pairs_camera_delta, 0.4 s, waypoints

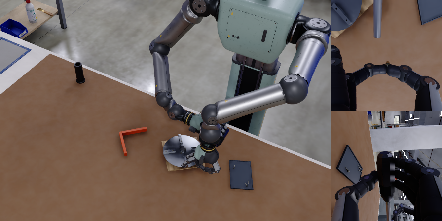R 241 102 1752, 84 41 -35, 4 -70 -72, 23, tips 0 -21 145, 23 20 146, 0 19 146, -23 18 146. L 156 237 1613, -1 69 72, 86 38 -34, 0, tips 0 8 129, 23 -88 141, 0 -6 131, -23 -85 142. Base. Camera 1477, 2 -68 -73

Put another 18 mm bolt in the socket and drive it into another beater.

R: position x=+1 y=+0 z=-1 rotation rx=+0.0 ry=-0.1 rz=+0.1 grip=-14 thumb thumb_x=+0 thumb_y=+27 thumb_z=-11 index index_x=+0 index_y=-15 index_z=-5 middle middle_x=+0 middle_y=-13 middle_z=-5 ring ring_x=+0 ring_y=-15 ring_z=-5 | L: position x=-6 y=-5 z=+19 rotation rx=+0.1 ry=+0.1 rz=+0.5 thumb thumb_x=+0 thumb_y=-4 thumb_z=-3 index index_x=+0 index_y=-5 index_z=-4 middle middle_x=+0 middle_y=+4 middle_z=-1 ring ring_x=+0 ring_y=+0 ring_z=-1 | base forward=+0 left=+0 turn_left=+0.0
